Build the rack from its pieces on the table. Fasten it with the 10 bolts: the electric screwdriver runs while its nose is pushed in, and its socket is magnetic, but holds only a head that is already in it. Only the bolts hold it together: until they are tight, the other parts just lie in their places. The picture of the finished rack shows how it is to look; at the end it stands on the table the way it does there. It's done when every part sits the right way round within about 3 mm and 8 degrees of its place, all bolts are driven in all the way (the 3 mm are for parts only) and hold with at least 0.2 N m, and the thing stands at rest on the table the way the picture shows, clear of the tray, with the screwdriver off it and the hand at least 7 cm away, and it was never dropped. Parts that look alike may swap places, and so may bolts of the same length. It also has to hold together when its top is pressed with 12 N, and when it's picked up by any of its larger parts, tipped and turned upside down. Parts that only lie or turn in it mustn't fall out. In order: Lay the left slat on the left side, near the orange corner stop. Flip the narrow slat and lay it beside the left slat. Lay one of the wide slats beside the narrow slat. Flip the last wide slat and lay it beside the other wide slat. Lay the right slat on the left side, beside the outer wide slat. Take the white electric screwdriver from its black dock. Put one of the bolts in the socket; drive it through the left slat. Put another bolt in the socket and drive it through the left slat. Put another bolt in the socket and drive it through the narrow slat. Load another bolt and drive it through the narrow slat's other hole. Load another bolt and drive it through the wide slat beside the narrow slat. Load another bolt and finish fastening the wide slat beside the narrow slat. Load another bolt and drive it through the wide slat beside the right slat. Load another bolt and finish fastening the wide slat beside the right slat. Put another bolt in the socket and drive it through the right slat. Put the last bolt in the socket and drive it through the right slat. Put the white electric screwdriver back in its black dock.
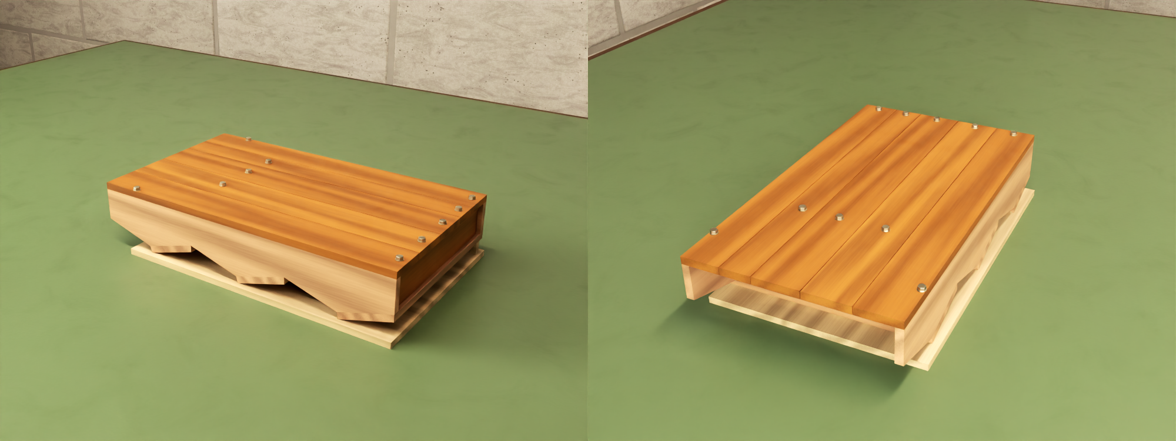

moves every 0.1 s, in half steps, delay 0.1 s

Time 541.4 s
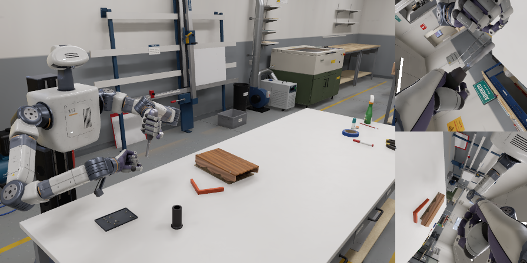C518 R450641561592524531468500595000t518541605i519554607m507544565r490542558l478541553e342657527 L471605557581517444557497582000t535436603i520462567m505464568r491469565l479471565e471623675

R514494513 L500512500
L498506501
R503498503
L500500500502500499500
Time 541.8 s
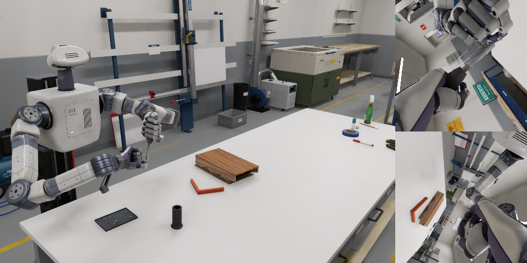C518 R454640564592524531468501595000t518541605i519554607m507544565r490542558l478541553e345657528 L471608557581517444557497582000t535436603i520462567m505464568r491469565l479471565e470625676

L500498500
Rt501502499
R498500501
hold
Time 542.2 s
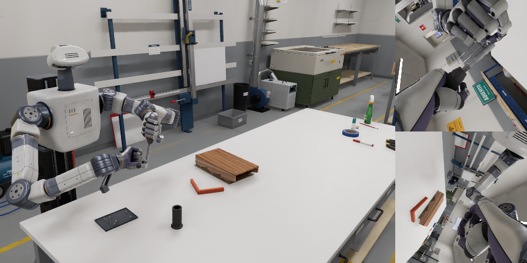C518 R454640564592524531468501595000t518541605i519554607m507544565r490542558l478541553e345657528 L471608557581517444557496582000t535436603i520462567m505464568r491469565l479471565e470625676

hold
Li501494490
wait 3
Rt500502499
Lr498490488
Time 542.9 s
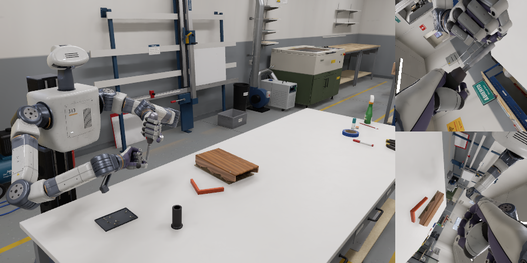C518 R454640564592524531468501595000t518541605i519554607m507544565r490542558l478541553e345657528 L471608557581517444557496582000t535436603i520462567m505464568r491469565l479471565e470625676

hold
hold
Lm500492492
hold
Li500494491
hold
hold
hold
Lr499489489
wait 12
Lr498489489
hold
hold
hold
hold
L499504502i501494491
L497510505
L497512505
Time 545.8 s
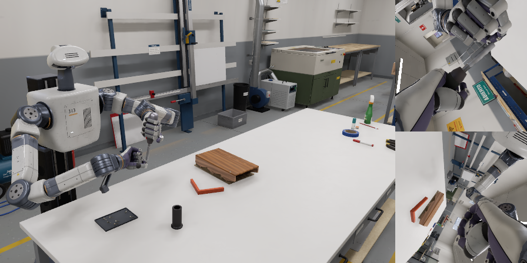C518 R454640564592524531468501595000t518541605i519554607m507544565r490542558l478541553e345657528 L471608557581517444557496582000t535436603i520462567m506464568r491469566l479471565e470625676

L499508504
Ri500498500 L499504502
L498502501
L496502499
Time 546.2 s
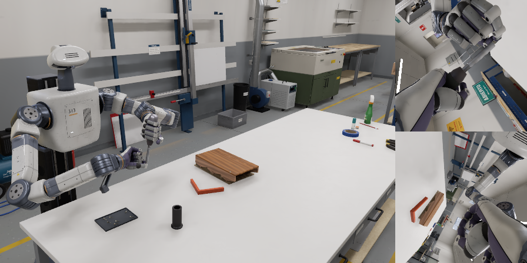C518 R454640564592524531468501595000t518540605i519554607m507544565r490542558l478541553e345657528 L471610558581517444557496582000t535436603i520462567m506464568r491469566l479471565e470626677

Rt500503499
L498502499501502502500
L498500499501504502500
L498502499500510500500i500494491r499489489
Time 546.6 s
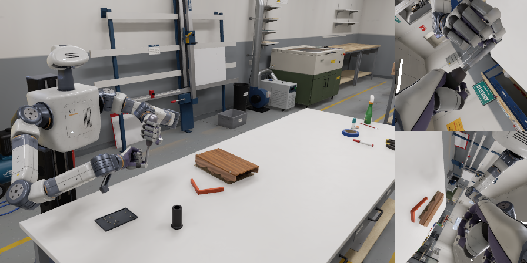C518 R454640564592524531468501595000t518541606i519554608m507544565r490542558l478541553e345657528 L470610557581517444558497582000t535436603i520462567m506464568r491469566l479471565e470626677

L497500497498516501500
R500498500 L496500493496524499500
L493500492496532499500
L489500491496538499500
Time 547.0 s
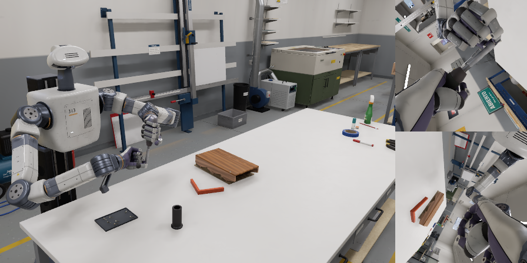C518 R454640564592524531468501595000t518541606i519554608m507544565r490542558l478541553e345657528 L469611556573515434567498574000t535436603i520462567m506464568r491469566l479471565e471626680

L486500487494540500500
L483500486496538499500
L491498490496530499500
L496498495498514501500
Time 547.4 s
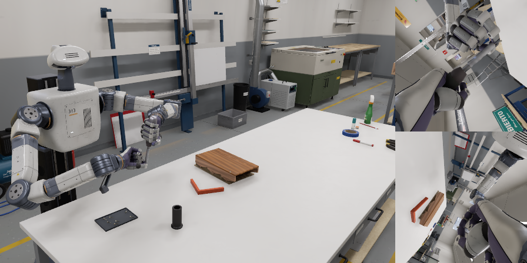C518 R454640564592524531468501595000t518541606i519554608m507544565r490542558l478541553e345657528 L466610553554512417584498555000t535436603i520462567m506464568r491469565l479471565e473616685

Ri501497498 L505500503501496502500
L506502507503480503500
L512502513505468503500
L511502516505460503500m499493492
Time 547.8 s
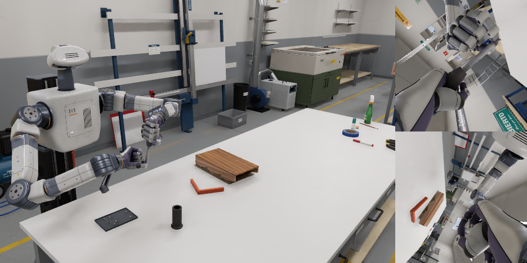C518 R454640564592524531468501595000t518541605i519554608m507544565r490542558l478541553e345657528 L467610553558513419582499558000t535436603i520462567m506464568r491469565l479471564e473614685

L510500514507458502500
L508502514507458504500
L506500515507456504500r498490489
L507502517507456502500
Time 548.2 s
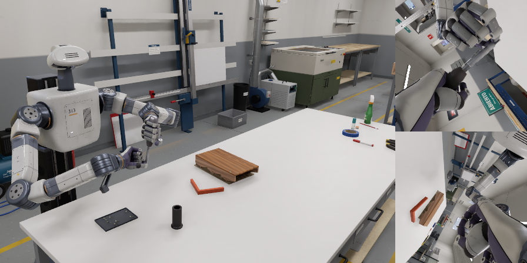C518 R454640564592524531468501595000t518541605i519554608m507544565r490542558l478541553e345657528 L470611557576517438563497577000t535436603i520462567m505464567r491469565l479471564e471626680

L504500515507458502500
L504500515507458502500
L503498516507458502500
L501498516507458502500
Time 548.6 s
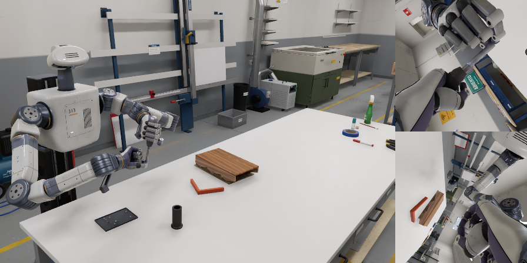C518 R454640564592524531468501595000t518541606i519554608m507544565r490542558l478541553e345657528 L472612561590520462539494592000t535436603i520462567m505464567r491469565l479471564e469629671

L501498516507458502500m500492493
L499498517507458504500
L499498517507458504500r499490489
L496498516507458504500
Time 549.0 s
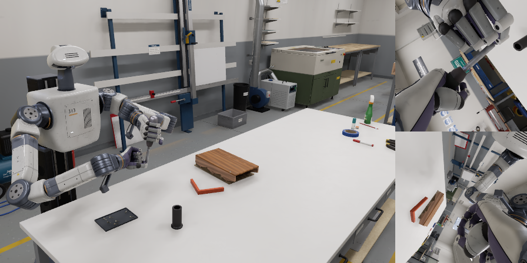C518 R454640564592524531468501595000t518541606i519554608m507544565r490542558l478541553e345657528 L473612565597523489513490599000t535436603i520462567m505463567r491469565l479471564e466627660

L494498516507458502500
L492498515507458502500
L492498515507458504500
L493498510505470503500
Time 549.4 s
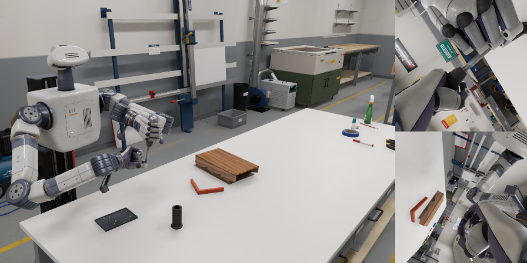C518 R454640564592524531468501595000t518541606i519554607m507544565r490542558l478541553e345657528 L472612569596524517486486598000t535436603i520462567m505463567r491469565l479471564e463624650

hold
L498498501501496502500
hold
hold
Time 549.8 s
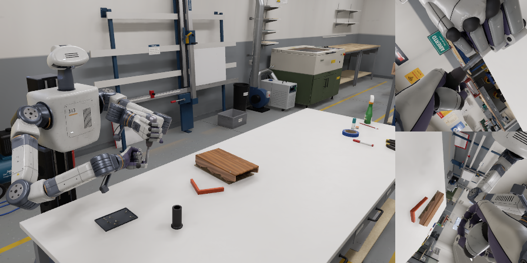C518 R454640564592524531468501595000t518541606i519554607m507544565r490542558l478541553e345657528 L471612570593524527476484596000t535436603i520462567m505463567r491469565l479471564e460623645

hold
L498498501
hold
Rm500500501l501500501 Li501494491
Rt500502499i500498499r500500501
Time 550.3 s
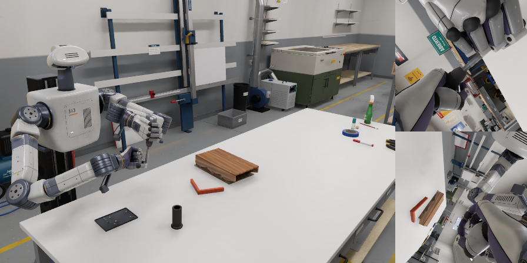C518 R454640564592524531468501595000t518541606i519554607m507544565r490542558l478541553e345657528 L471612570593524527476484596000t535436603i520462567m505463567r491469565l479471564e460623644

Rm500500502l501499501
Rt500501499r500500501l500499501 Lm500493492
Ri500499500r500500501l500499501
R500504500m499500501r500500502l500500501 Lr499489489
R498508501m499500502l500500501
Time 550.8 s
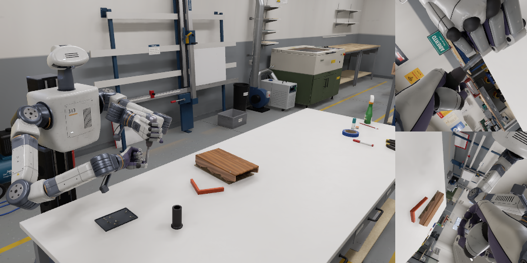C518 R454640564592524531468501595000t518541606i519554607m507544567r490542560l479540554e345657528 L471612570593524527476484596000t535436603i520462567m505464567r491469565l479471564e460623644

R498516501
R496524499t500501500m500500501r500499501
R494530500l501500501e486508502
R494530500 Lm500492493
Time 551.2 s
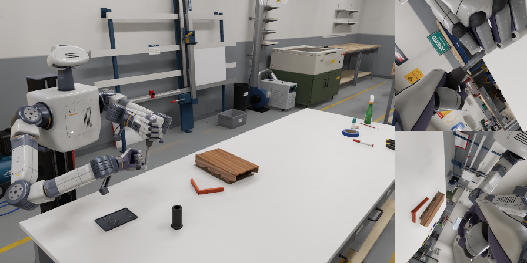C518 R454642563592524531468501595000t518541606i519554608m506544569r490541562l478540555e344658529 L471612570593524527476483596000t535436603i520462567m506464567r491469565l479471564e460623644

R496520499m500500501
R500500500
hold
hold
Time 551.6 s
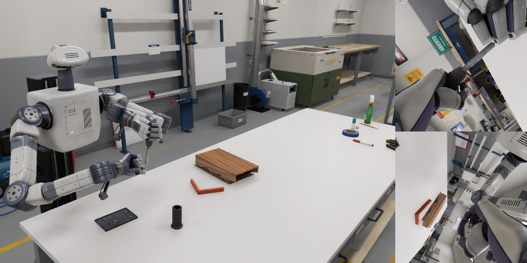C518 R453646563592524531468501595000t518541606i519553607m506544570r490541562l479540556e343659529 L471612570593525527476484596000t535436603i520462567m506463567r491469565l479471564e460623644

Ll499488484
hold
Li500494490
hold
Lr498489489
hold
